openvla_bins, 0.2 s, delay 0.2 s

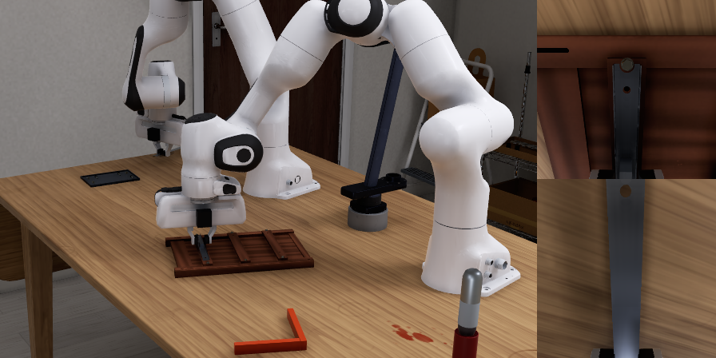R -329 -86 2668, -2 95 31, 82 19 -55, 14. L -153 135 1946, -2 96 29, 97 -5 22, 16. Camera 774, 2 -95 -31

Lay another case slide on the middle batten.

133 121 100 116 122 120 0 130 115 121 134 125 133 69
